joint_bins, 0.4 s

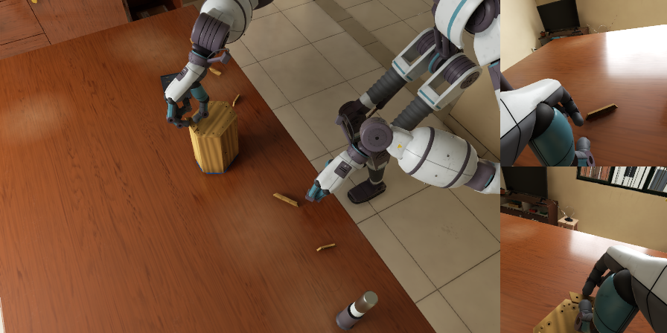R joints 96 20 -60 85 46 -70 61, 886 88 210, -2 37 -93, 100 4 -1, 1, tips 24 43 133, 27 74 136, 9 56 79. L joints 28 61 -18 132 20 -75 91, 595 331 42, 21 -27 -94, -80 -60 -1, 11, tips 24 -36 133, 26 -81 135, 8 -54 93. Torso joints 412. Base. Camera 994 772 1008, -21 -51 -83, -92 38 1

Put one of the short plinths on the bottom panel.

127 128 128 131 124 125 135 0 128 128 128 128 128 128 128 128 128 128 128 128 128 128 128 128 24 128 128 128 128 128 128 128 128 128 128 128 128 128
